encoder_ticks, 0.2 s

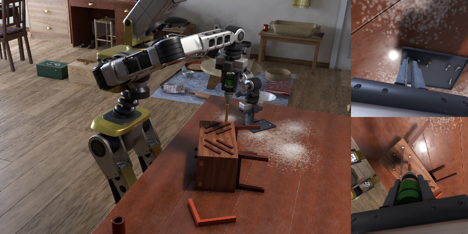R joints 117 3 -97 75 -62 93 -20, 425 48 335, -1 -1 -100, 100 2 -1, 37. L joints 66 74 -92 93 -99 66 168, 391 429 19, 0 0 -100, 53 85 0, 9. Torso joints 397. Base. Camera 987 -1352 885, -45 79 -41, 86 50 2
3379,2079,946,2901,1340,3102,1821,37,2799,2893,1004,3107,927,2795,3965,9,397,0,0,2048

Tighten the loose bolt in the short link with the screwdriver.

3376,2037,948,2841,1340,3110,1816,0,2795,2891,1002,3104,926,2788,3964,9,397,0,0,2048
